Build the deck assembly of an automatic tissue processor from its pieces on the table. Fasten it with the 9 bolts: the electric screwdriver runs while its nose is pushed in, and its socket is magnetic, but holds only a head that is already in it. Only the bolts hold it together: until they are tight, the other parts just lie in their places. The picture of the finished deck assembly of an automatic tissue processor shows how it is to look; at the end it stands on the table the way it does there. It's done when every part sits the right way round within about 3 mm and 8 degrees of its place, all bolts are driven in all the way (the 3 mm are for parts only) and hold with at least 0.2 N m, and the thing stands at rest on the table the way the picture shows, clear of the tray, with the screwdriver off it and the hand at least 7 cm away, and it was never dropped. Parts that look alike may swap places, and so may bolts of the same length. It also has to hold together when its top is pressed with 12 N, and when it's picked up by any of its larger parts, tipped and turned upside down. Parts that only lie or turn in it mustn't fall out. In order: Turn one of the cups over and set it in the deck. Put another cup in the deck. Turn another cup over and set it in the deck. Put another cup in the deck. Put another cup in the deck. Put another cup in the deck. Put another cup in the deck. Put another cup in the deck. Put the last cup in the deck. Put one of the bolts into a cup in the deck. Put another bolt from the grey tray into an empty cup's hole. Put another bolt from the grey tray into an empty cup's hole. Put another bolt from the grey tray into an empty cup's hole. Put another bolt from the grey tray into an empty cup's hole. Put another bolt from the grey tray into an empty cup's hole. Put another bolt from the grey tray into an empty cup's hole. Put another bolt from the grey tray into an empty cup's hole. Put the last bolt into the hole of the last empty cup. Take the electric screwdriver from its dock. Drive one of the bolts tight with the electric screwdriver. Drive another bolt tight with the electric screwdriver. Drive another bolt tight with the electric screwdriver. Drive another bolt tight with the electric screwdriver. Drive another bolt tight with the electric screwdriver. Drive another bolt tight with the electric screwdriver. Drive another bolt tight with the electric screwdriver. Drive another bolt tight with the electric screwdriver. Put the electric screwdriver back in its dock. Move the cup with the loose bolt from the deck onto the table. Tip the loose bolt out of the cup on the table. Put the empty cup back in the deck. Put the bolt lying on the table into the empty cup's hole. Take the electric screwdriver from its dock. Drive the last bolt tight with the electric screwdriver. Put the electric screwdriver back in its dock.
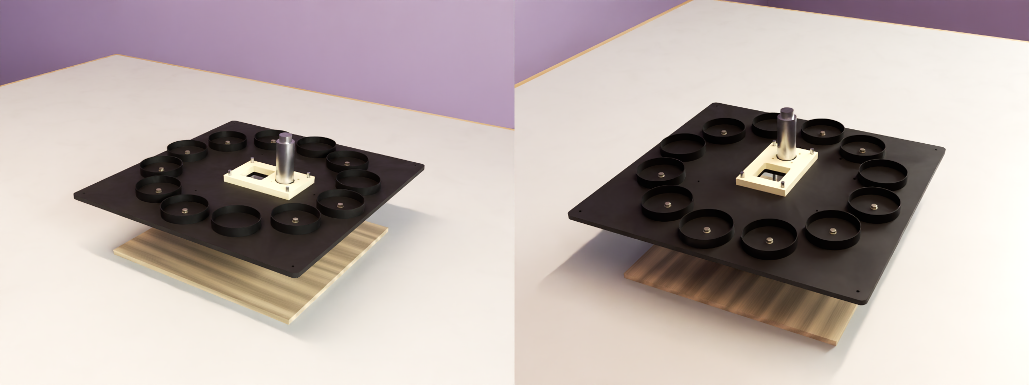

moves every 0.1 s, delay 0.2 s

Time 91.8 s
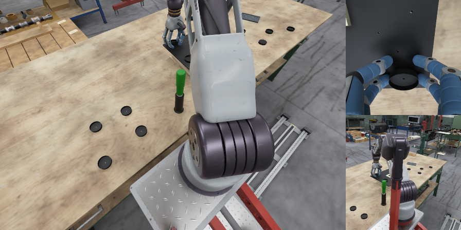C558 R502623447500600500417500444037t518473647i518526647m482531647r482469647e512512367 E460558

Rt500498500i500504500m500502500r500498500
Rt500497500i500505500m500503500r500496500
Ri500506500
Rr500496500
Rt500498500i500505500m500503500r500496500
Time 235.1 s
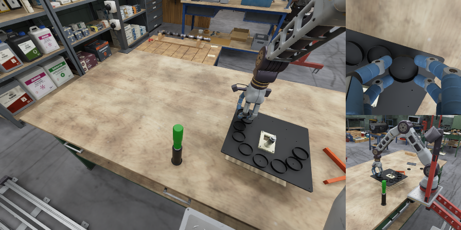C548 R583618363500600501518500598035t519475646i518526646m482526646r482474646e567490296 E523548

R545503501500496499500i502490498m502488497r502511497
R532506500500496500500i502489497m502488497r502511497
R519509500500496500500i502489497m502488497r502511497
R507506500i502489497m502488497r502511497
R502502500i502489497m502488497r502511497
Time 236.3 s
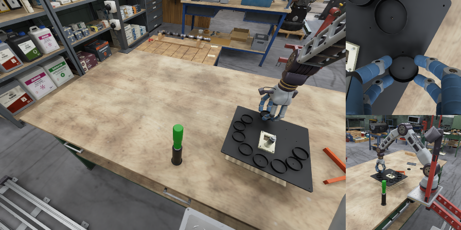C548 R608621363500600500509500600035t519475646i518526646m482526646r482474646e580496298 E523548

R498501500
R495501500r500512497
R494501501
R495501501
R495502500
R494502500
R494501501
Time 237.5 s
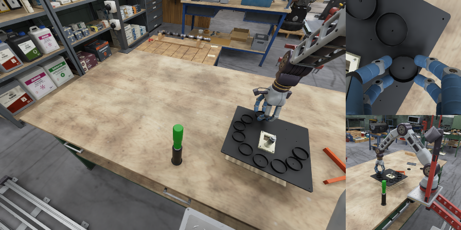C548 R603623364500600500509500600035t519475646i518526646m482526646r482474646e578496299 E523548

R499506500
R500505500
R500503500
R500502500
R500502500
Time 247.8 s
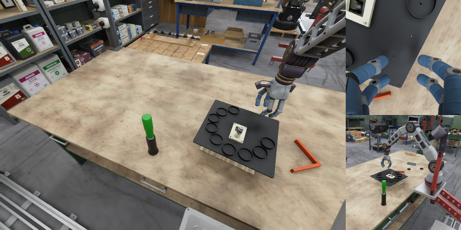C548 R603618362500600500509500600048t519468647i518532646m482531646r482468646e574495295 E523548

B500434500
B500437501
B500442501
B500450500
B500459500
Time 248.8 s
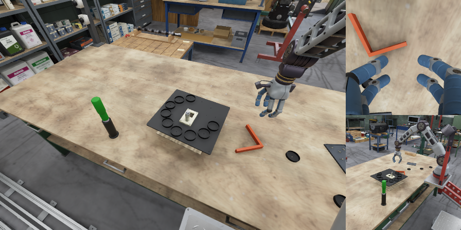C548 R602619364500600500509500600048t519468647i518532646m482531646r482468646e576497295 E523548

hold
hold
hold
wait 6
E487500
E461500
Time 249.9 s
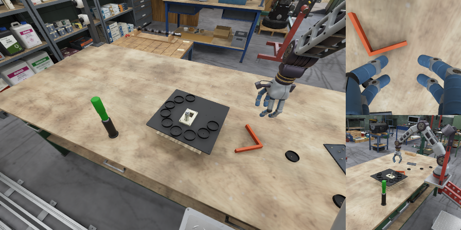C548 R602619364500600500509500600048t519468647i518532646m482531646r482468646e576497295 E523548

E429500
E406500
E404500
E424500
hold
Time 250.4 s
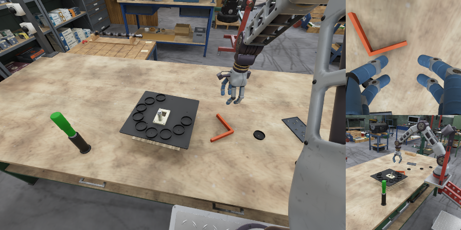C548 R567616383500600500485500599048t519468647i518532646m482531646r482468646e558494310 E507548

hold
hold
hold
hold
hold
hold
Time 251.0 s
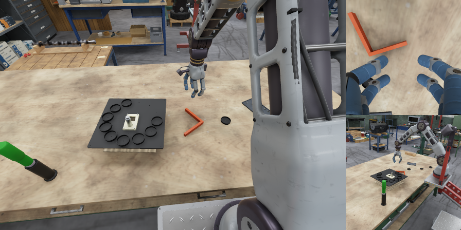C548 R526616398500600500461500592048t519468647i518532646m482531646r482468646e535494325 E495548

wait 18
R502501499i500501500m500501500
R508504497
R516509493t500499500i500502500m500502500r500499500
R526516490i500501500
R534520487t500498500i500502500m500502500r500498500
R539521485
R540520484t500498500i500502500m500502500r500498500
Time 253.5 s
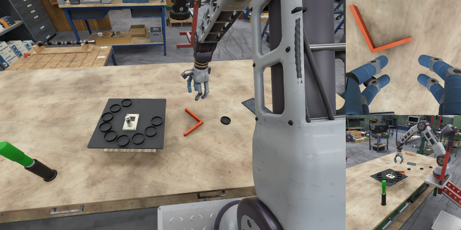C548 R532620395500600500461500592049t519467647i518533646m482533646r482468646e538494325 E495548

R539521484
R538522483t500498500i500502500m500502500r500498500
R538523482
R538522483t500498500i500502500m500502500r500498500
R537521484
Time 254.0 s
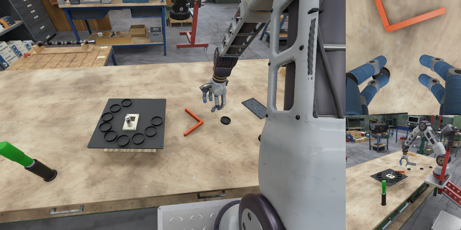C548 R553631386499600500461500592054t519465647i518535646m482535646r482466646e549495327 E495548

R534518485
R527515489r500499500
R518510493
R508505496
hold
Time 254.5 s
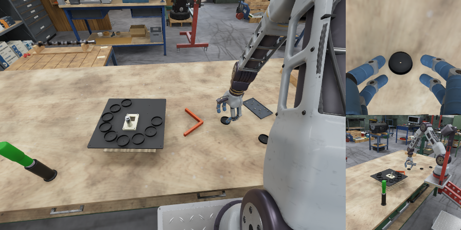C548 R571642378499600500461500592057t519463646i518536646m482536646r482464646e561499329 E495548

R500500500
hold
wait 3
R499501501
R498503501
R498504501
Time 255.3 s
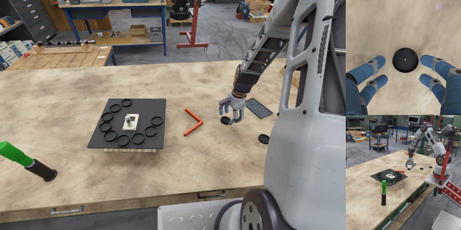C548 R573643377500600500461500592057t519463646i518536646m482536646r482464646e562500329 E495548

R498505500
R497505500
R497505501
R498505501
R499505500
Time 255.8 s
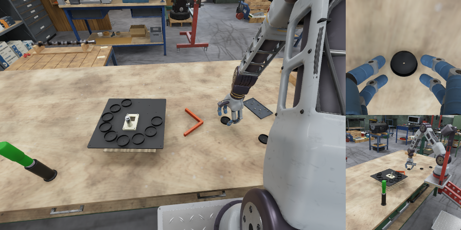C548 R572645378500600500461500592057t519463646i518536646m482536646r482464646e562501331 E495548

R499505500
R500505500
R500505500
R500503500
R500502500
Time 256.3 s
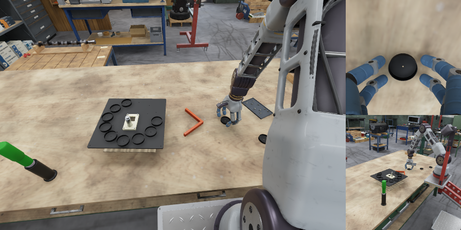C548 R571648378500600500461500592057t519463646i518536646m482536646r482464646e562503332 E495548

R500501500
R500502500
hold
R500501500
R500500500
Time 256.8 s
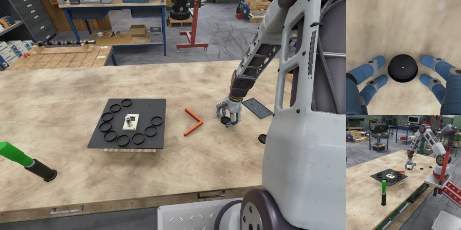C548 R571649378500600500461500592057t519463646i518536646m482536646r482464646e562504333 E495548

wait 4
Rt500502500i500498500m500498500r500502500
Rt500505500i500495500m500495500r500505500
Rt500509500i500491500m500491500r500509500
Rt500511500i500489500m500489500r500511500
Rt500511500i500488500m500488500r500512500
Rt500502500i500497500m500496500r500503500
R500500500t500504498i500493498m500493498r500507498
Rt500507497i500488496m500488496r500511496
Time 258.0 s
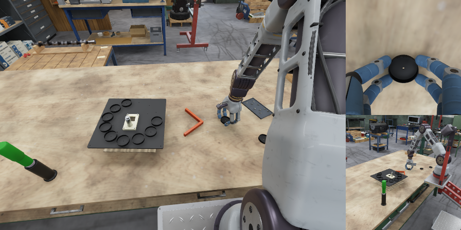C548 R571649378500600500461500592037t519474647i518527647m482527647r482473647e562504333 E495548

Rm500488496r500512496
hold
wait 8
R500498500
R499492501
R497486501500498500500
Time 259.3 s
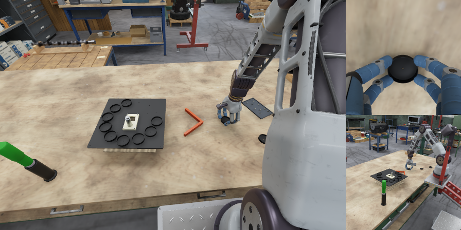C548 R571649378500600500461500592033t519475646i518525646m482525646r482475646e562504333 E495548

R489481501500495500500
R481479501500491500500
R475475501500488500500
R471473501500486500500
R466471501500484500500
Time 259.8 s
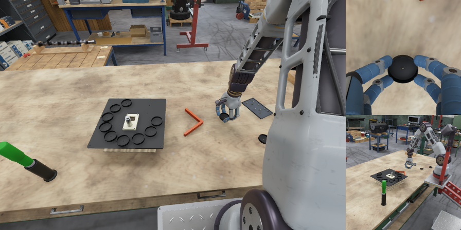C548 R567641378500600500454500589033t519475646i518525646m482525646r482475646e558499329 E495548

R463471501500483500500
R461472501500481500500
R459476500499480500500
R456481500499479501500
R454487500500478501500
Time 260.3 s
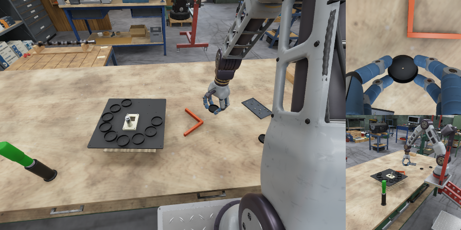C548 R549626379500600501430500571033t519475646i518525646m482525646r482475646e547489320 E495548

R453491502500477500500
R451494502500477500500
R451498501500477501500
R452500501500477501500
R452502502500477500500
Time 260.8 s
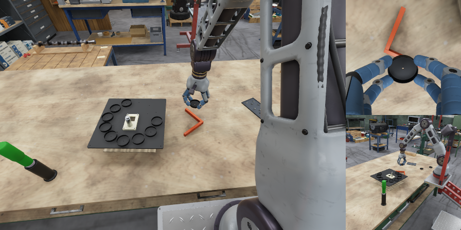C548 R524620380500600500407500537033t519475646i518525646m482525646r482475646e534487316 E495548

R452503502500477500500
R451504502500477501500
R451505501500478501500
R452505500500478500500
R455505500500479500500
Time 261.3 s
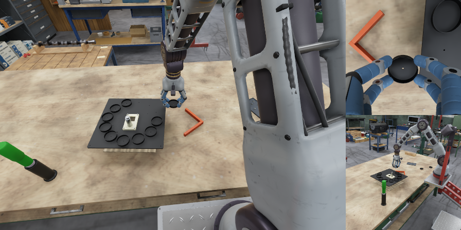C548 R498620381500600500400500495033t519475646i518525646m482525646r482475646e521491318 E495548

R465504500500483501500t499506498
R476504499500489501500
R488502499500494500500
R496501499500498500500
hold
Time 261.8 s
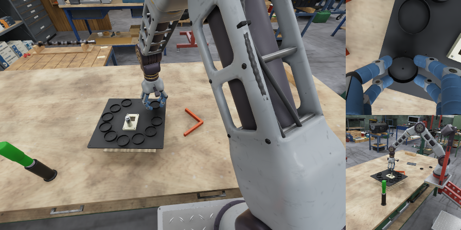C548 R477623381500600500407500463033t519475646i518525646m482525646r482475646e510496319 E495548

hold
hold
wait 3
Rt500507498
R501500498
R502501496
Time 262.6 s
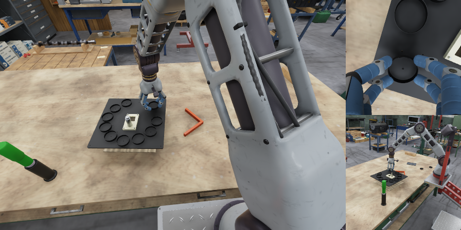C548 R476623380500600500408500461033t518475646i518525646m482525646r482475646e509496319 E495548

R503501495
R503501496
R503501496
R502502495
R502502495
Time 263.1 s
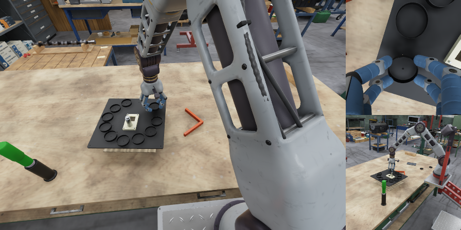C548 R478623379500600500408500461033t519475646i518525646m482525646r482475646e510496318 E495548

R502501495
R503501495
R503501495
R502502496
R502502496
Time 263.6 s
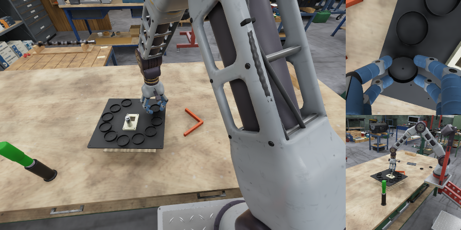C548 R479624376500600500408500461033t519475646i518525646m482525646r482475646e510494317 E495548

R501504497
R501505498
R500506499
R500504500
R500503500
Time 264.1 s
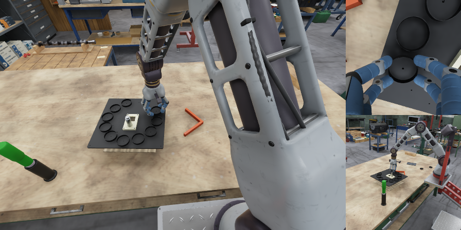C548 R480626374500600500408500461033t519475646i518525646m482525646r482475646e510494317 E495548

R500502500
R500502500
R500502500
R500502500
R500502500
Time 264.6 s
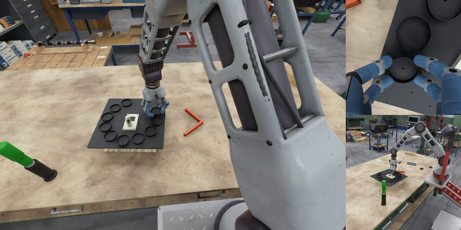C548 R480628374500600500408500461033t519475646i518525646m482525646r482475646e510495318 E495548

hold
R500500500
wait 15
Rt500504499i500494499m500494499r500506499
Rt500501500i500499500m500499500r500501500
Rt500499500i500501500m500501500r500499500
hold
Rt500499500i500501500m500501500r500499500
Rt500499500i500501500m500501500r500499500
Rt500496500i500504500m500504500r500496500
Rt500496500i500505500m500504500r500496500
Rm500504500r500496500
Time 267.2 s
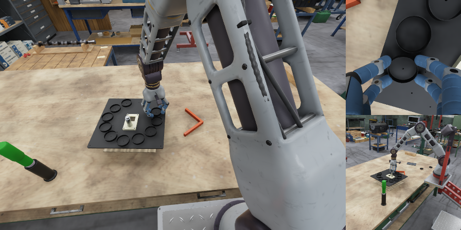C548 R480628374500600500408500461037t519473646i518526646m482527646r482472646e510495318 E495548

Rt500499500i500502500m500502500r500498500
Rm500501500r500500499
Rt500501500m500499500r500501500
Ri500499500
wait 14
Ri500499500
hold
hold
hold
hold
hold
Rm500500499
hold
hold
Rm500500501
Rm500500501
hold
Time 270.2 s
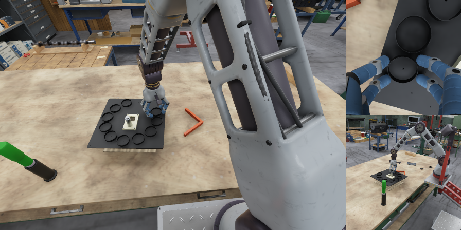C548 R480628374500600500408500461043t519470646i518529646m482530646r482470646e510495318 E495548

hold
hold
hold
Ri500501500
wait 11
Rm500500499
E495500
E479500
E461500
Rm500500501 E455500
Ri500499500 E466500
hold
hold
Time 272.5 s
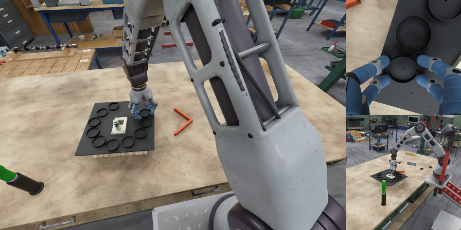C548 R465626371500600500412500452044t519470646i518530646m482530645r482470646e501494318 E488548

hold
hold
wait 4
R500499500
R500492500
R503486500t500499500i500502500m500501500r500499500
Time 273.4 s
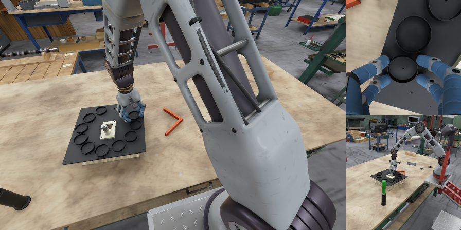C548 R453629367500600500416500446043t519470646i518529646m482530646r482470646e493496317 E484548

R514483500t500498500m500502500
R527485500t500497500i500503500r500498500
R538490500
R544497499i500502501m500502501r500498501
R548499499
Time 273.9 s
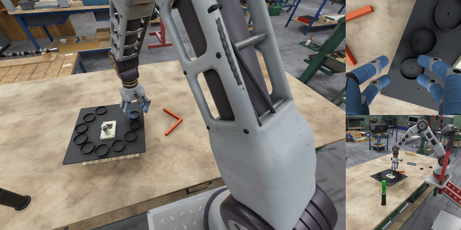C548 R461622366500600500416500446047t519468646i518531646m482532646r482468646e498491314 E484548

R549498500t499499500
R548498500i500501500
R547499500t500499501r500499500
R548499500
R549499500m500501500
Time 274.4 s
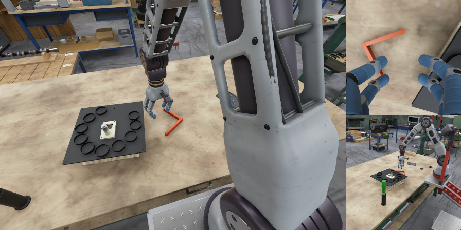C548 R487621366499600500416500446051t518467646i518533647m482534647r482467647e512485312 E484548

R549500500
R549501501t500499500i500501500
R549500500
R548500500
R549500500
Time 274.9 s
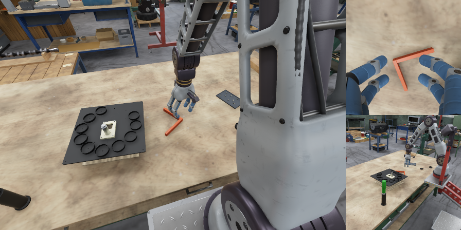C548 R513621366499600500416500446052t519466647i518534647m482534647r482466647e525482312 E484548

R550500500t500499500i500501500m500501500r500499500
R550500500
R548501500
R547502499r500499500
R547502498i500501500m500501500r500499500
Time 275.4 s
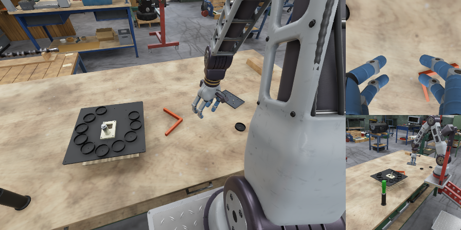C548 R539621365499600500416500446054t519465647i518535647m482535647r482465647e538480311 E484548

R548502499
R548502500t500499500i500501500r500499500
R549504500
R549505499i500501500m500501500r500499500
R549507499
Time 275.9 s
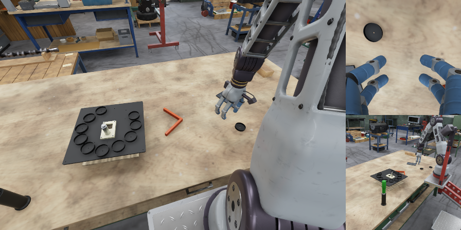C548 R565622364499600500416500446055t519464647i518536647m482535647r482465647e551481312 E484548

R547510499t500499500i500501500m500501500r500499500
R545515500
R540521499
R525532499
R511539500
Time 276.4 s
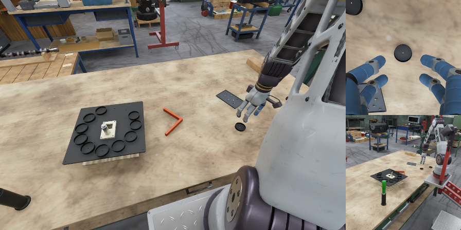C548 R590628363499600500416500446057t519463647i518536647m482536647r482464647e565486315 E484548

R503534501
R501522500
R499511500
hold
hold
